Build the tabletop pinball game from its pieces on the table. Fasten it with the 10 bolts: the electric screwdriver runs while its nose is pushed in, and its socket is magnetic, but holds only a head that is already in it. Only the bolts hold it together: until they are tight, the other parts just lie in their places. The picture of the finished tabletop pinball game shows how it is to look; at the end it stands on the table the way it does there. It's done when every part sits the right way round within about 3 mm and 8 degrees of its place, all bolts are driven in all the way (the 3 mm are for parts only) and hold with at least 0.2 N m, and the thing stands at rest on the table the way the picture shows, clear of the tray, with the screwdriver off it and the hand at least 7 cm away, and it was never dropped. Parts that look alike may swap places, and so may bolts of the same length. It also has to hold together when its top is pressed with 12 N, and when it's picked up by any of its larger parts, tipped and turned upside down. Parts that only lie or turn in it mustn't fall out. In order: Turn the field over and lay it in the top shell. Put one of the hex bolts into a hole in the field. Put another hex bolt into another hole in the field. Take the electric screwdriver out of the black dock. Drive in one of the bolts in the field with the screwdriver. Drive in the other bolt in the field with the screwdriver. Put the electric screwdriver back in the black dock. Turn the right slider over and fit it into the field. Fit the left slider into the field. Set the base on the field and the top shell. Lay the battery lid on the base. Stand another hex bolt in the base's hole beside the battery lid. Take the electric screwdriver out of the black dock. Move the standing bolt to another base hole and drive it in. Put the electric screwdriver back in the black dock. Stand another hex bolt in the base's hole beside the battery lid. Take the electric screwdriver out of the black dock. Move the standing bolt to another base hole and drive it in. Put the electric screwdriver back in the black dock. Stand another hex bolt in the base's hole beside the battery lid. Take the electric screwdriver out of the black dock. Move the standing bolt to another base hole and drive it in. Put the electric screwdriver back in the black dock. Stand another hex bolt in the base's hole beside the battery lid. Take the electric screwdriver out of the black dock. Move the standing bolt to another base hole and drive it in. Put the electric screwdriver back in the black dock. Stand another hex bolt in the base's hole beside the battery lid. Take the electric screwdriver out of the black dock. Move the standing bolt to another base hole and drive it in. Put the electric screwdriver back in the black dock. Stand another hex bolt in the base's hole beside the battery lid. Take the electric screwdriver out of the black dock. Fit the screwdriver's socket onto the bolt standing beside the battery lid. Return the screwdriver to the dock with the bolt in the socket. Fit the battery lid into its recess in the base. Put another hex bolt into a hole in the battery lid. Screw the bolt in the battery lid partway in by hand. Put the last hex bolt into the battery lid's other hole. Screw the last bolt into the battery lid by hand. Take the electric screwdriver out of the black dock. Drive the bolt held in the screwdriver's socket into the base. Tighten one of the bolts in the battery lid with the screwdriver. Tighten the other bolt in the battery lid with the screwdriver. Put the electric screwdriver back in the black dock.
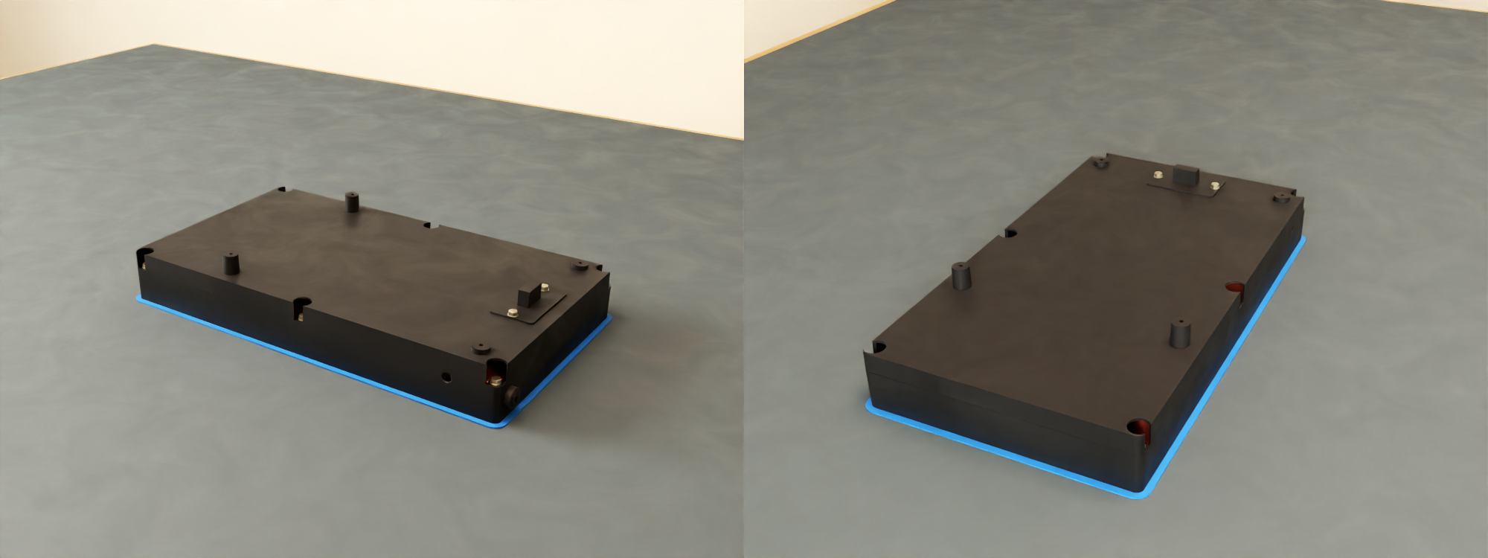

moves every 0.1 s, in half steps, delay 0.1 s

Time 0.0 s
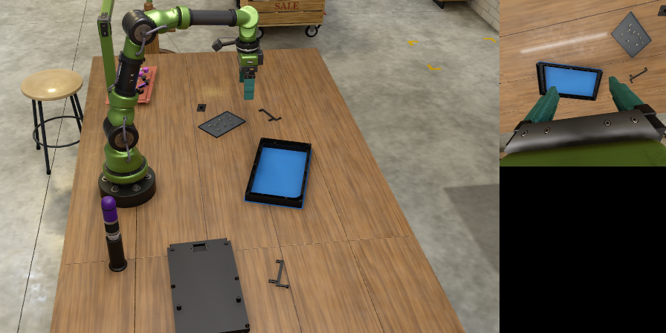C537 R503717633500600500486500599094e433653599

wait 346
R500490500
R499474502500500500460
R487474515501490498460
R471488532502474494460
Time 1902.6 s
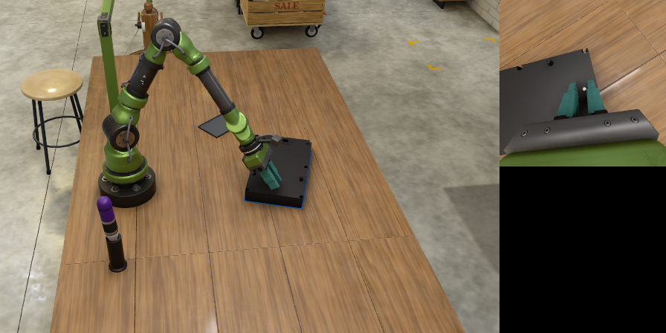C537 R527769585550585483471498404020e449660606

R497502501510550520500
R497504501513550517500
R497504503514552515500
R499504504515554513500
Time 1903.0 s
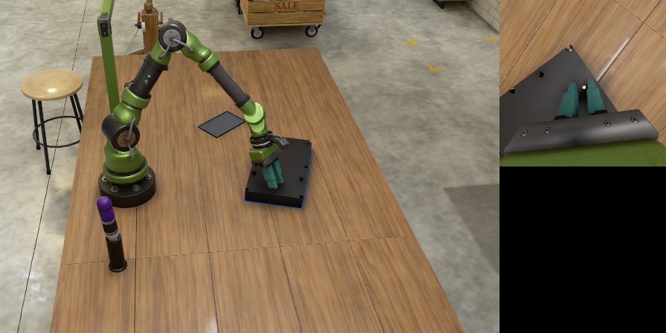C537 R527769585529592475438498421020e454664611

R499502502515556511500
R499502502516558509500
R501502503515560505500
R503502505516562503500
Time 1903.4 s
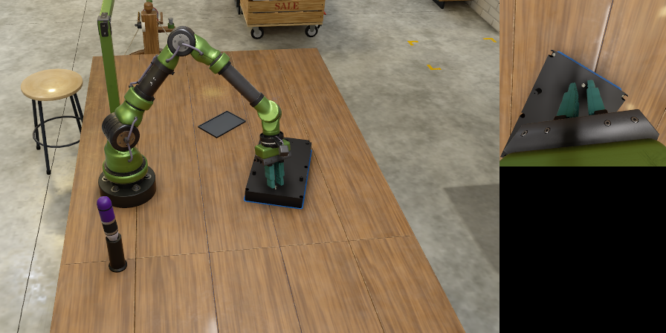C537 R526770585510597478411499454020e459668612

R503502503516562503500
R503502503515564501500
R504502501513568498500
R506502500511570497500
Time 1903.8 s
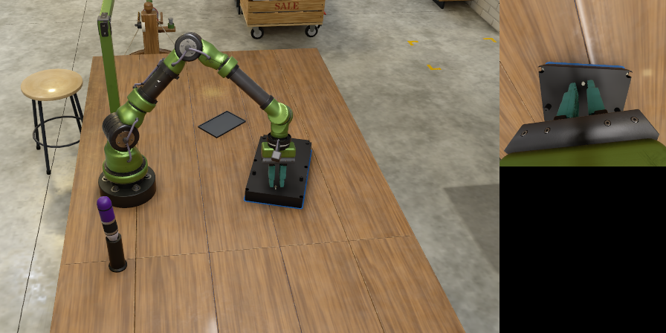C537 R527770586500599487400500501020e464671611

R506502500512570495500
R504500499510572495500e508510509
R505500497508574494500
R505500497506566494500
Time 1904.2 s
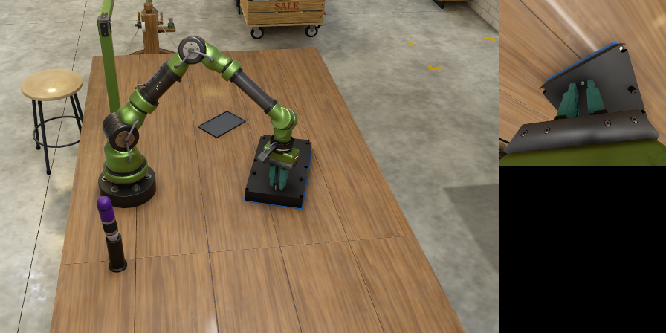C537 R528770586498600497415500553020e466674612

R501500498503538497500
hold
hold
hold
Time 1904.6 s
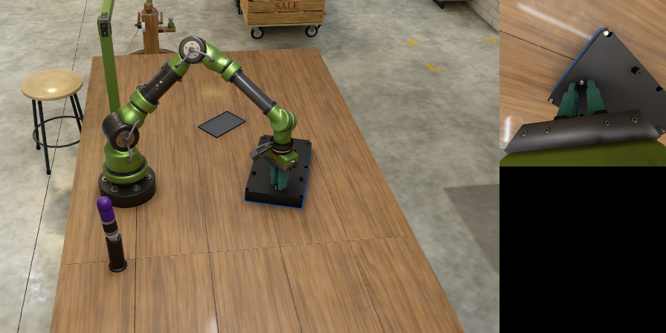C537 R529770586500600500436500576020e467674613

hold
hold
hold
hold
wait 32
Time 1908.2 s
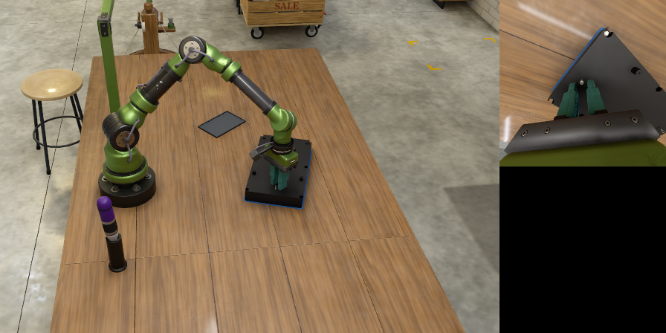C537 R529770586500600500435500576020e467674613

hold
hold
hold
hold
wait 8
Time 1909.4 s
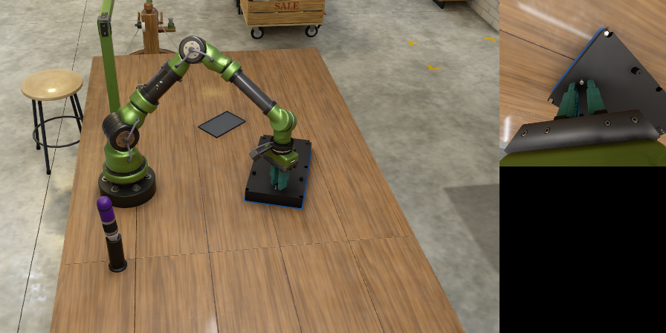C537 R529770586500600500435500576020e467674613

hold
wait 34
R500502500500500500503
R498506499
R498508499
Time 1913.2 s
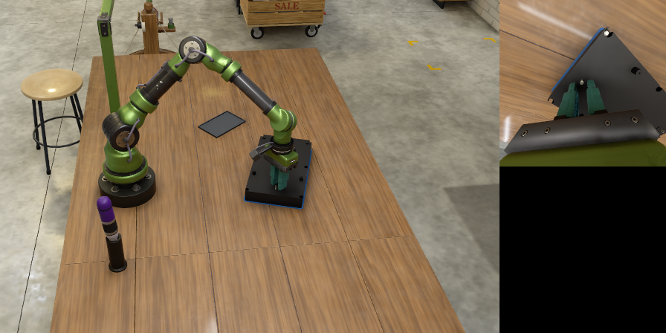C537 R529770586500600500435500576020e467674613

R500508500
R500506500500500500503
R500504500500500500495
R500504500
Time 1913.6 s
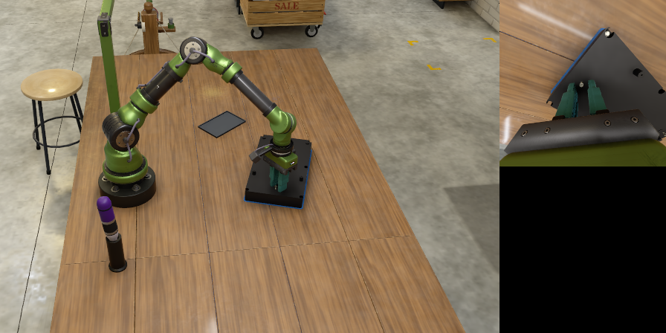C537 R529772586500600500435500576023e467675613

hold
R498500499500500500505
hold
hold
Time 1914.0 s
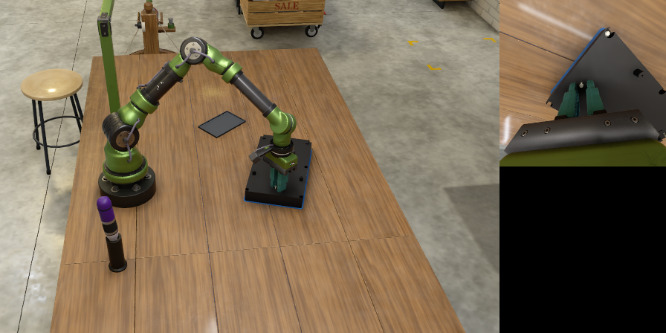C537 R528772586500600500435500576018e467675613

hold
hold
hold
hold
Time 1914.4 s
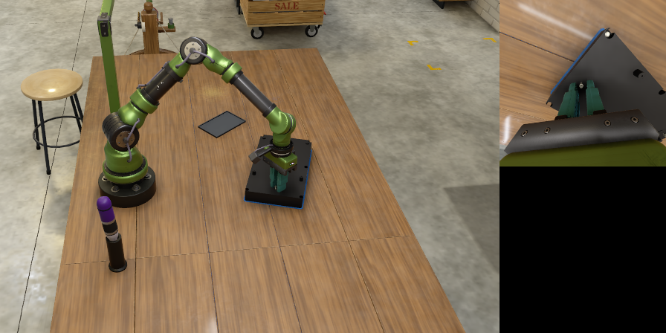C537 R528772586500600500435500576018e467675613

hold
hold
hold
hold
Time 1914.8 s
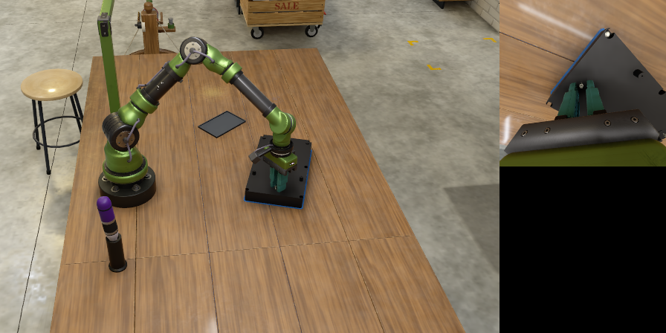C537 R528772586500600500435500576018e467675613

hold
hold
hold
R502502501
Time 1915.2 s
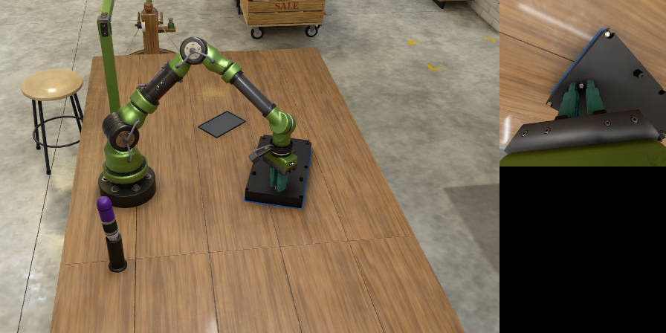C537 R528772586500600500435500576018e467675613

R503502499
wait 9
R500500500500500500496
R500496500
R500492500
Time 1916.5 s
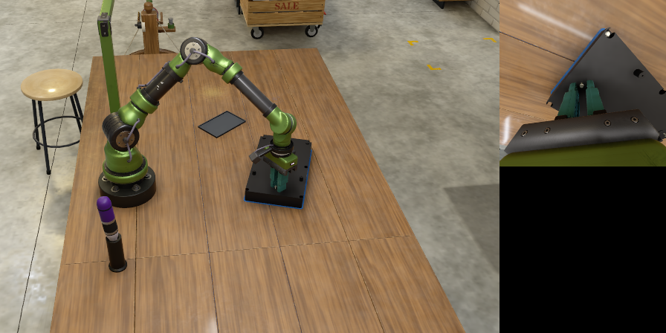C537 R528772586500600500435500576018e467675613

R500490500501500498506
R500492500
R500496500
hold
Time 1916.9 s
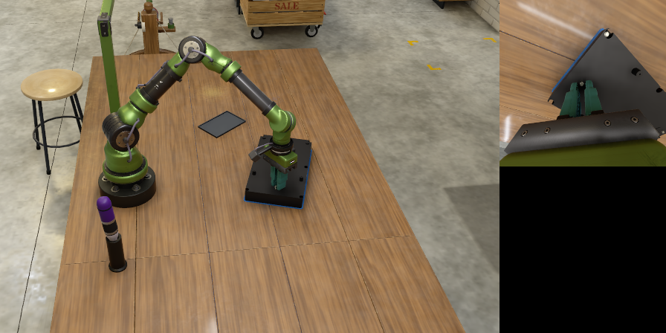C537 R528770586501600500435500576014e466674613

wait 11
R500500500500500500486
hold
hold
hold
hold
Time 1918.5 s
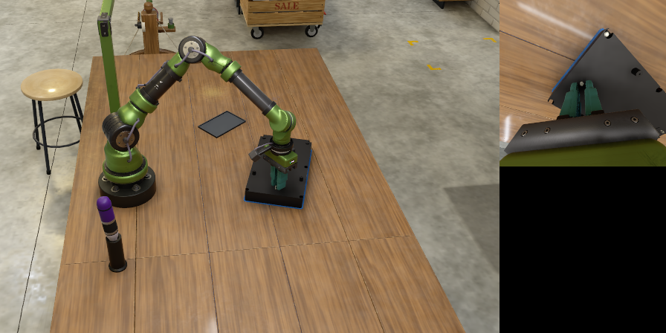C537 R529770586501600500435500576012e466674613

hold
hold
hold
hold
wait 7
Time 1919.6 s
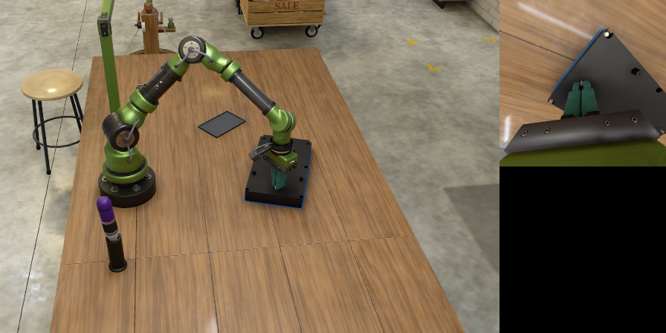C537 R529770586501600500435500576006e466674613

R500502500
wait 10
R500498500
R500492500
R501484498
R503478505
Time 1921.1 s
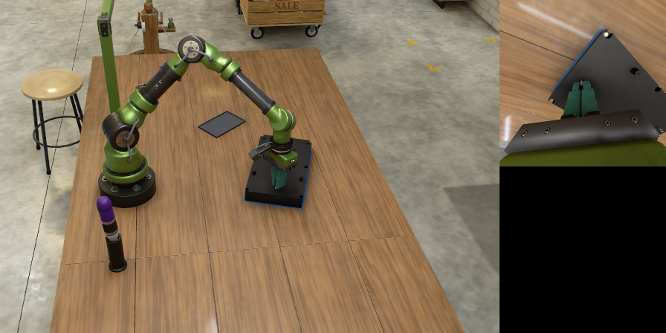C537 R528769586501600500435500576006e466674613

R508480532
R515484557
R518494569e497512535
R520500574
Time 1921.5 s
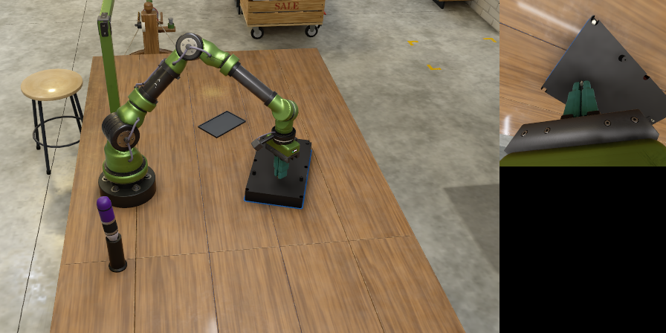C537 R531765594501600500435501576006e464673615

R520502576
R521500578
R523498579
R523496579
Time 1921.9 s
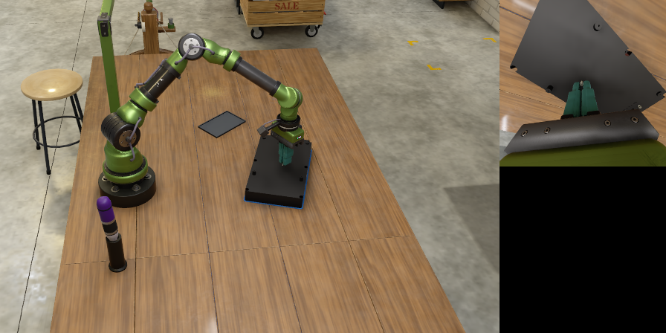C537 R535765611501600500435501576006e464677622

R523496579
R521496576500500500500e507530530
R521498576
R521496576
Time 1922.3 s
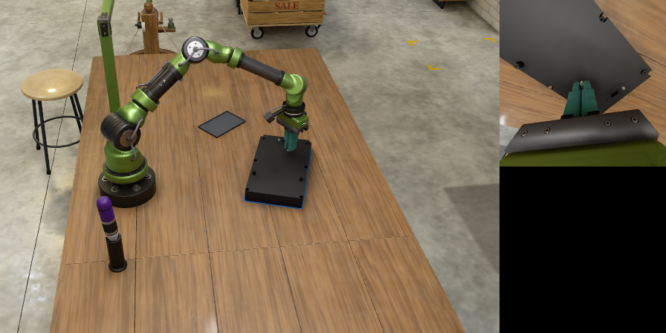C537 R540765628500600500435501576006e465682628

R521496576
R521498570
R518508556
R513516538
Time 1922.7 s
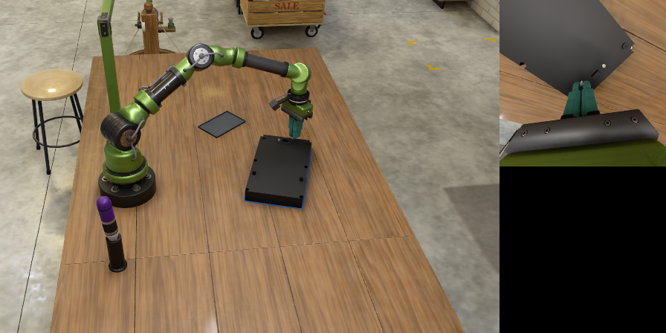C537 R544764644500600499435501576006e468690632

R506520519
R501518504
R500510500
hold
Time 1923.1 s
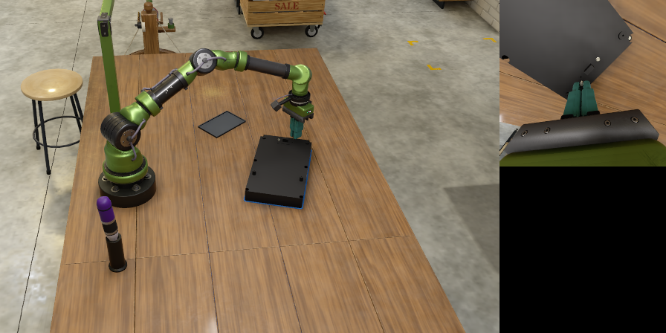C537 R545768648501600500435500576006e470694634

hold
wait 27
R498502499
R496506501
R495506503
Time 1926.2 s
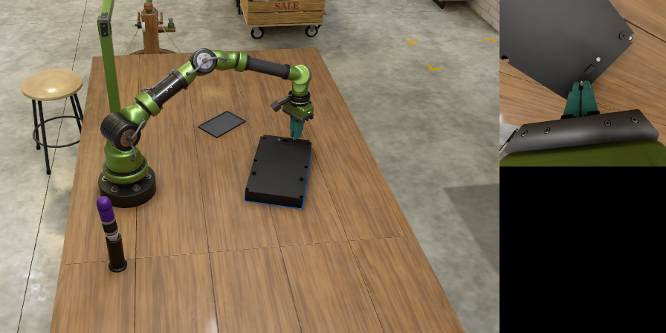C537 R545768648501600500435500576006e470694634

R497504501
R500506500
R501508498
R501508498
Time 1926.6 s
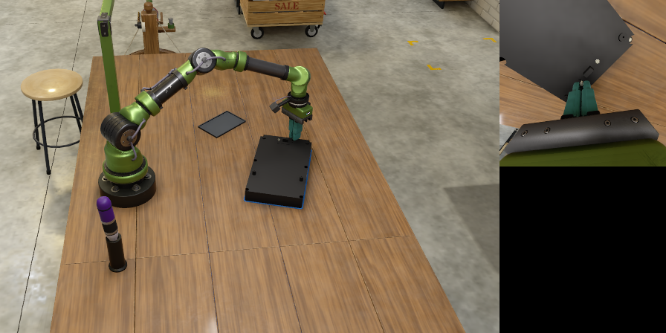C537 R545770648501600500435500576006e470694634

hold
hold
hold
hold
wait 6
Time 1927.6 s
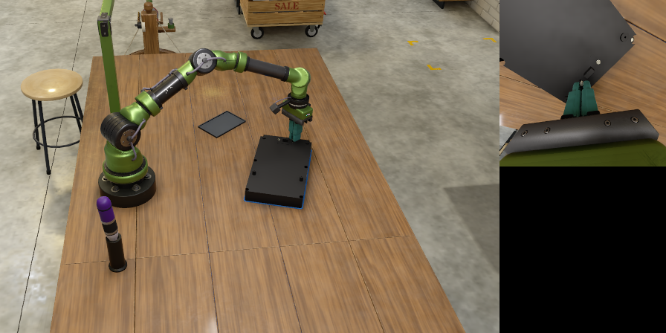C537 R545770648501600500435500576006e470694634

hold
hold
hold
hold
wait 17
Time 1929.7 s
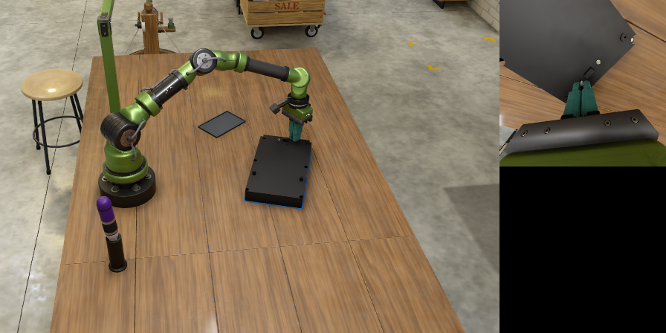C537 R545770648501600500435500576006e470694634

hold
hold
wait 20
R500500500
R500498500
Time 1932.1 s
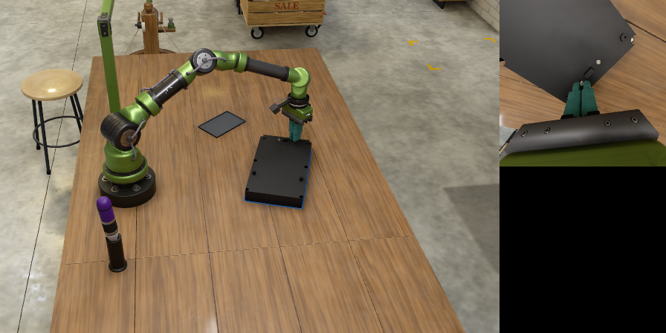C537 R545770648501600500435500576006e470694634

R499496497
R499496496
R499498496
R499500496
R499504497
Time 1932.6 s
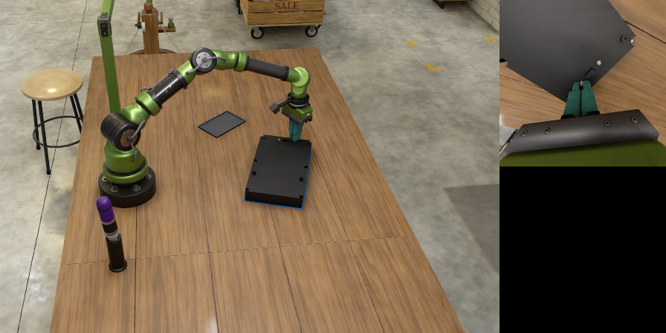C537 R545770647500600500435500576006e470694634

R500506500
R500506500
hold
hold
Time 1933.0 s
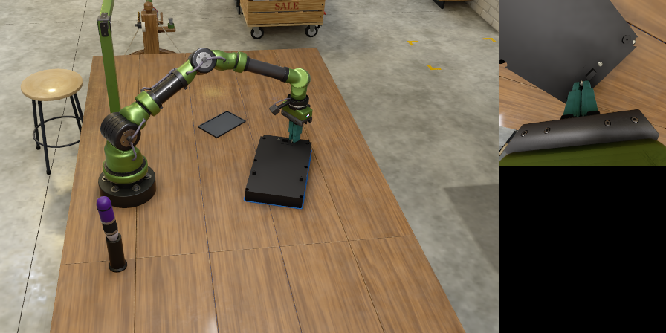C537 R544771646501600500435501576006e470694634

hold
hold
hold
hold
